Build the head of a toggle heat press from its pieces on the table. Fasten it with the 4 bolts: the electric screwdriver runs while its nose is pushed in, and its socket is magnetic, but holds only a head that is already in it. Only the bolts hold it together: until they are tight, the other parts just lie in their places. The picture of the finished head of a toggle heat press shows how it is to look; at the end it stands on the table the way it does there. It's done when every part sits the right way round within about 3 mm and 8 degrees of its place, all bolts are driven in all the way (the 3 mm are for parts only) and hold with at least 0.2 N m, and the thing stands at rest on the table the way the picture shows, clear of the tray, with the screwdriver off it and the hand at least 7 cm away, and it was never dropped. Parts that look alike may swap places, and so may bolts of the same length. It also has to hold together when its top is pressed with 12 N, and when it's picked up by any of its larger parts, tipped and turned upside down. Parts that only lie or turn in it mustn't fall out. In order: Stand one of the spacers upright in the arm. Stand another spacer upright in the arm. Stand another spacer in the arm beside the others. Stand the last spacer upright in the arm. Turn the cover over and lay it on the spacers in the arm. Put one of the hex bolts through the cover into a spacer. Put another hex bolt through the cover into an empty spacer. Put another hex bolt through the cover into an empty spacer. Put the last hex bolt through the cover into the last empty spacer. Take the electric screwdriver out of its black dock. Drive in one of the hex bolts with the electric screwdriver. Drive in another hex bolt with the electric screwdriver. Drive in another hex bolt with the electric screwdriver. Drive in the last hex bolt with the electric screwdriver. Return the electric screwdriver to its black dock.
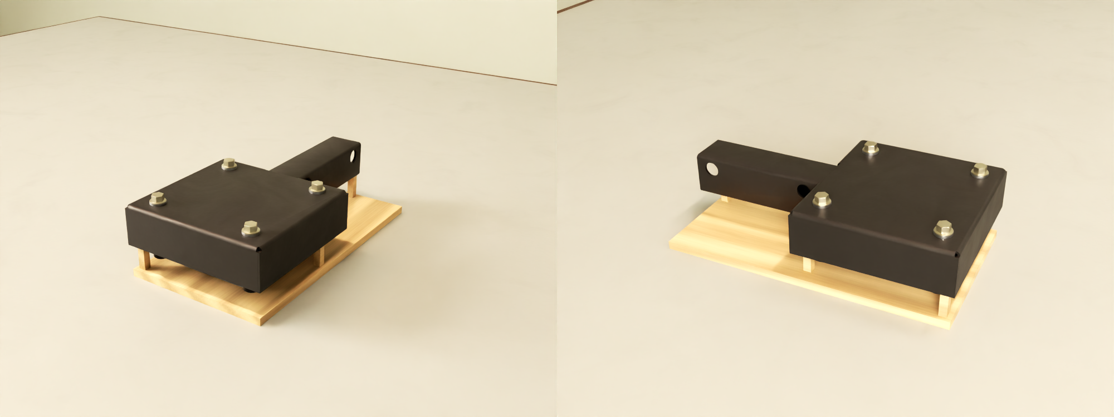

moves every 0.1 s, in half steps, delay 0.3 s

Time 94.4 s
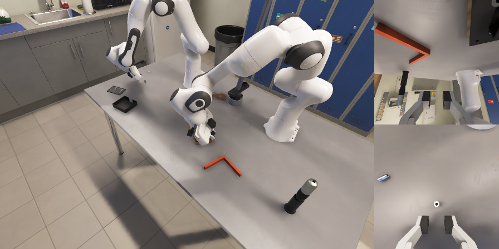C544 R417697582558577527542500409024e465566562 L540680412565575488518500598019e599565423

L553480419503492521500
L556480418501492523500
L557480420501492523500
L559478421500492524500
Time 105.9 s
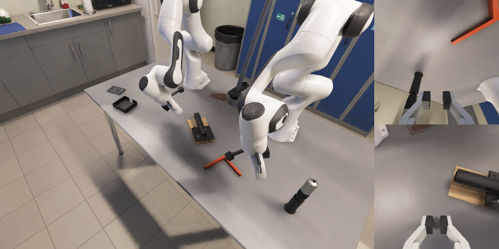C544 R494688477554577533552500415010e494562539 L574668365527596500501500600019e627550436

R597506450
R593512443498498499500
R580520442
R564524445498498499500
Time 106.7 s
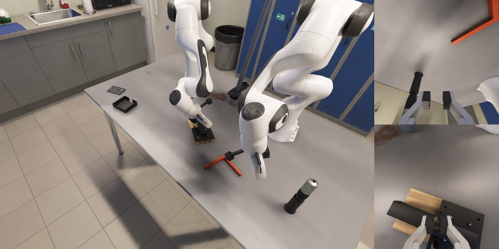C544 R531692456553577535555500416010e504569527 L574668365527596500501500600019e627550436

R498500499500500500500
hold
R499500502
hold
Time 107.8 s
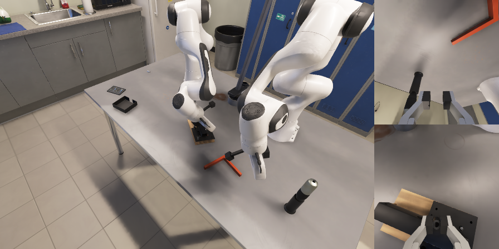C544 R533693453554577535555500416010e504572523 L574668365527596500501500600019e627550436

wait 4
R502502501
R507508504
R512516508
R515522510
R515522510
R510520506
R504514501
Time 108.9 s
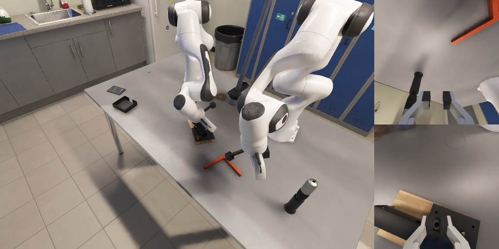C544 R535696454554577535555500416010e505572523 L574668365527596500501500600019e627550436

R500508500
R500504500
hold
hold
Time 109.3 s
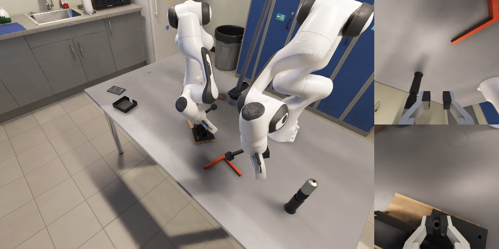C544 R537699456554577535555500416010e505574521 L574668365527596500501500600019e627550436

hold
R499500502
hold
R500500500
hold
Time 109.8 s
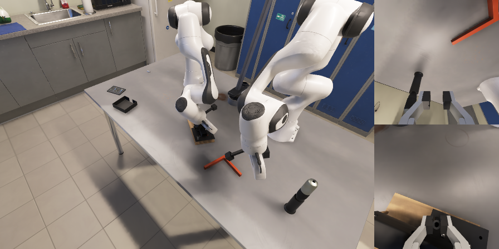C544 R537700456554577535555500416010e505574521 L574668365527596500501500600019e627550436

hold
hold
R501502498
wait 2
R500500500
R500502500
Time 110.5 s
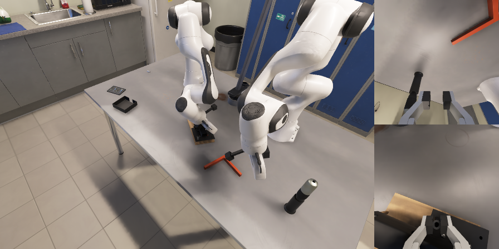C544 R537700456554577535555500416010e505574521 L574668365527596500501500600019e627550436

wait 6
R500502500500500500514
R500502500500500500508
hold
hold
hold
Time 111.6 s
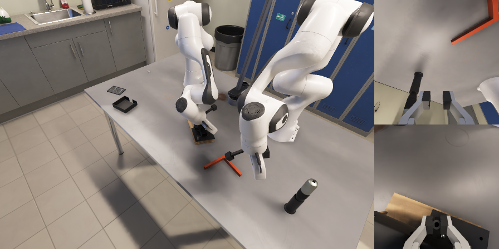C544 R537700456554577535555500416011e505575521 L574668365527596500501500600019e627550436

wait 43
R500496500
R500484500
R500468500500500500505
R497452500
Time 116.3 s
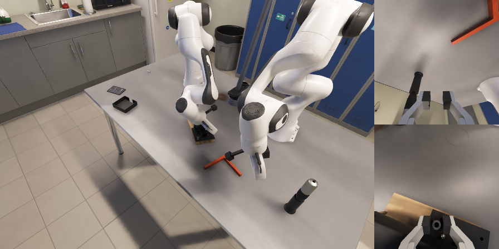C544 R537700456554577535555500416018e505575521 L574668365527596500501500600019e627550436

R486448507499496502500
R452462519496488505500
R419484535495482509500
R399498542492478512500
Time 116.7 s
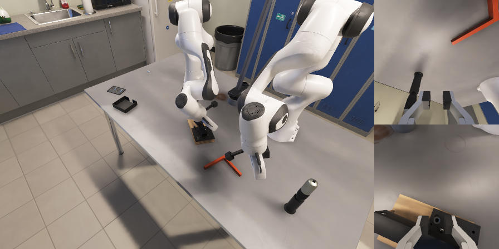C544 R537693456553577535555500416023e505571524 L574668365527596500501500600019e627550436

R399502542491476511500
R396504542491476511500
R398506543489476512500
R398506543489476512500
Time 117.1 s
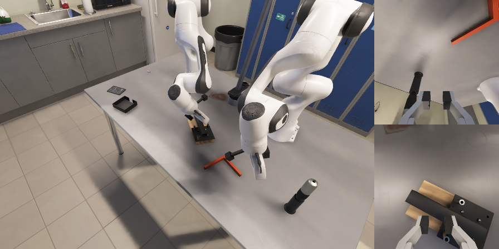C544 R520689463543582537566499425023e504566530 L574668365527596500501500600019e627550436

R396508542489476512500
R393506540488476511500
R395504541488474511500
R397502545489474509500
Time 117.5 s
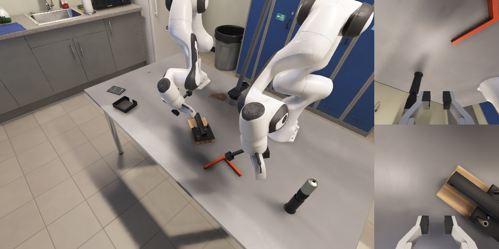C544 R498691472531588537578499437023e501562536 L574668365527596500501500600019e627550436

R401504549488476508500
R404504554485476508500
R409506561485474508500
R412506567485474508500
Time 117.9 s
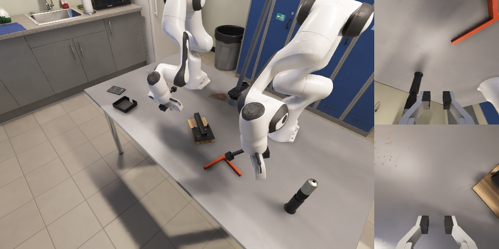C544 R476691481518592533588499453023e498559541 L574668365527596500501500600019e627550436

R415506569483474507500
R420506573485474505500
R424504574485476505500
R427506580483476504500
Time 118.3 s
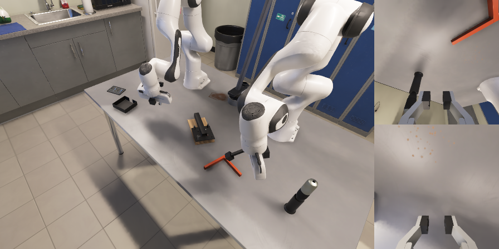C544 R456693494508596525596499471023e495556548 L574668365527596500501500600019e627550436

R428504585483474504500
R431506588485474502500
R432504587483476501500
R433504588483476501500
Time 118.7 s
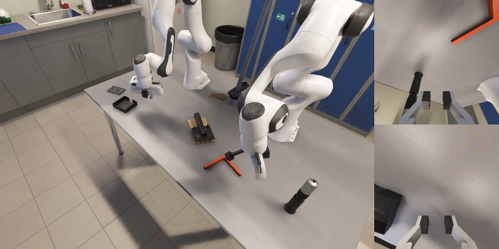C544 R440694511502599514600499490023e492554556 L574668365527596500501500600019e627550436

R435504589484474500500
R442506590483472498500
R448508590483472498500
R459508595484472497500
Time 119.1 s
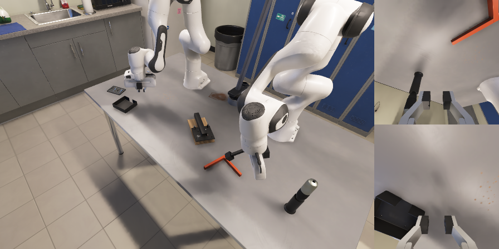C544 R426694529500600502600500510023e488554562 L574668365527596500501500600019e627550436

R468506600484472494500
R477504605484472494500
R487504606484472494500
R501506608483472493500
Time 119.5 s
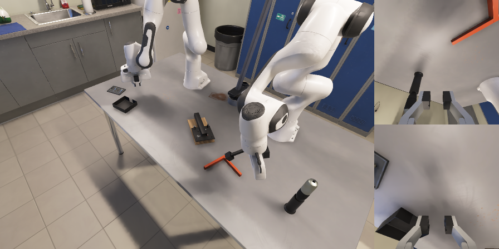C544 R416696549503599490595500531023e482555569 L574668365527596500501500600019e627550436

R510506610484472491500
R516504610487474491500
R520502608488474489500
R521502609488474489500
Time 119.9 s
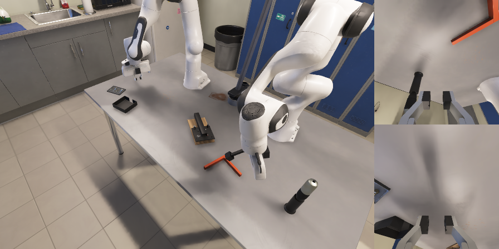C544 R414697572512597479586500551023e479555578 L574668365527596500501500600019e627550436

R524502609486474488500
R523502608488474487500
R521504606491474486500
R521506598492476488500e472522526
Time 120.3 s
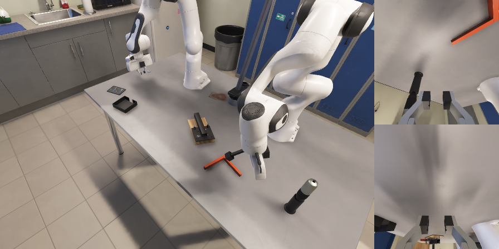C544 R418698595523594474574500567023e477556586 L574668365527596500501500600019e627550436

R517506584492480488500
R511504557494484492500
R507504535497490495500
R502502515
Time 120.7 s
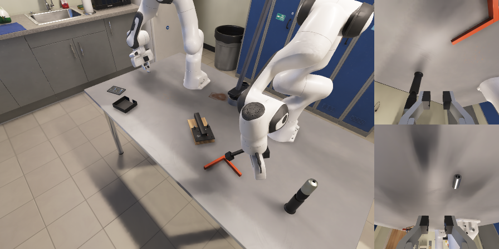C544 R423699616537589472560500580023e472560594 L574668365527596500501500600019e627550436

hold
hold
hold
hold
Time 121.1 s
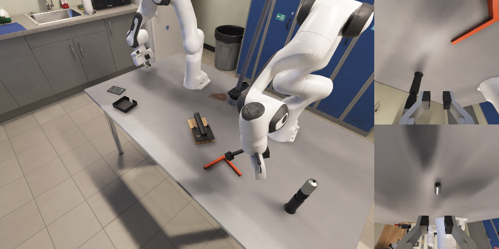C544 R424699623542586472555500583023e469563597 L574668365527596500501500600019e627550436

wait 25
R499506502
R496514505
R493528508500502500500
R489536509
R491538508500502500500
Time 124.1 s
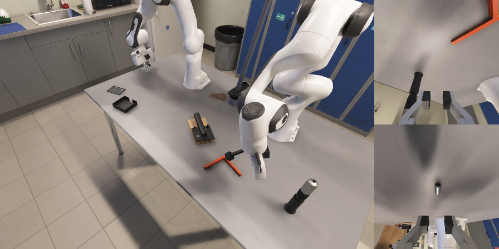C544 R424699623542587472555500583023e469563597 L574668365527596500501500600019e627550436

R493530505
R497524503
R499520502
R500514500
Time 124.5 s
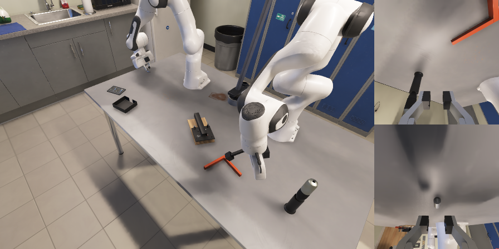C544 R422706625542586472556500583023e463567598 L574668365527596500501500600019e627550436

R500506500
R500502500
hold
R500502500
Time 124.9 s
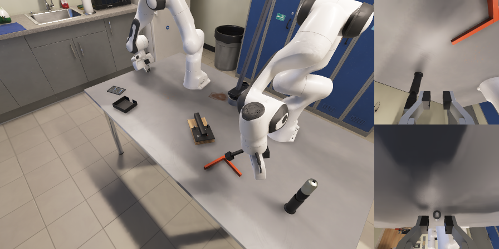C544 R422710625542586472556500583023e461570599 L574668365527596500501500600019e627550436

hold
hold
hold
hold
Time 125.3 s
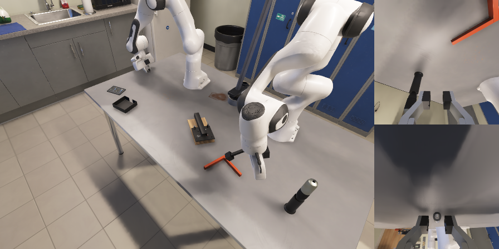C544 R422711625541587472556500583023e460570599 L574668365527596500501500600019e627550436

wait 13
R500500500500500500476
hold
hold
hold
hold
hold
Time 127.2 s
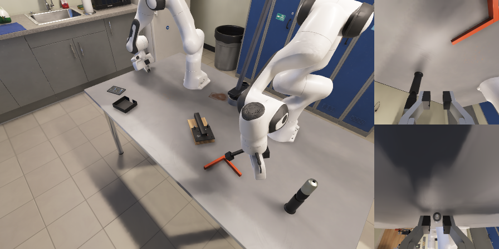C544 R422711625541587472556500583011e460570599 L574668365527596500501500600019e627550436

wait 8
R500492500
R502478501
R497460495502500501500
R490442481503498503500
R476434463505496507500
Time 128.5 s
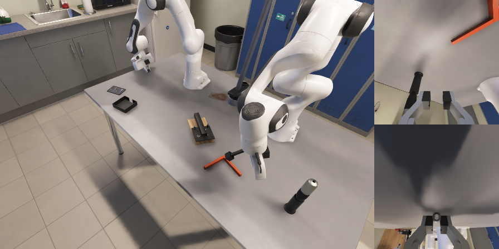C544 R422711625541587472556500583010e461570599 L574668365527596500501500600019e627550436

R462434443506492511500
R461442426508490512500
R470450413511490515500
R487464403510490516500
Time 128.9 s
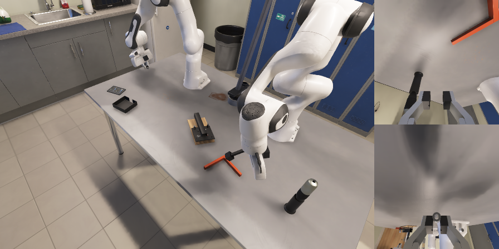C544 R420699621539588474556500583010e468563596 L574668365527596500501500600019e627550436

R502482395508488518500
R513494391510488519500
R518500391510488519500
R520500392508488521500
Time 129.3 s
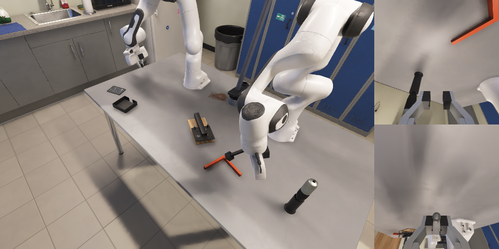C544 R413689603531594483550499587010e478556588 L574668365527596500501500600019e627550436

R521500394507488519500
R520498392507488519500
R518498391507488519500
R519500394507490519500
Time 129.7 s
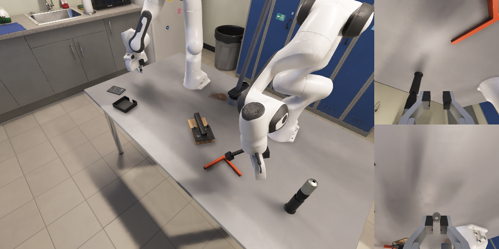C544 R417688580518598492542499591010e487552581 L574668365527596500501500600019e627550436

R519502397507490519500
R519502397504488520500
R519502394504486520500
R523502392504488520500
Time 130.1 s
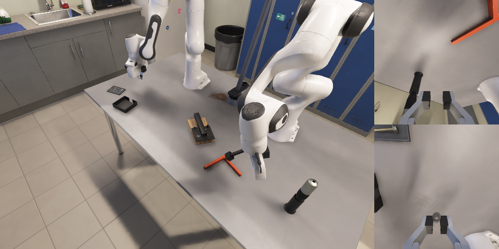C544 R421688557504600499535499594010e493550576 L574668365527596500501500600019e627550436

R530504393504488520500
R537502397503488521500
R546500402503488521500
R555500410504488520500
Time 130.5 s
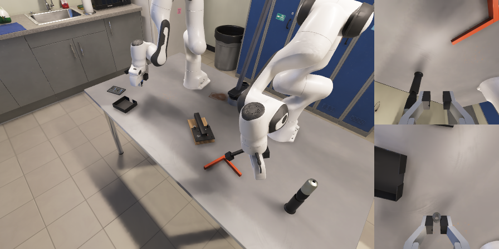C544 R425688535490599504527499596010e493551571 L574668365527596500501500600019e627550436

R564502418503488518500
R570500423503488518500
R578500430503488518500
R582498437503490518500
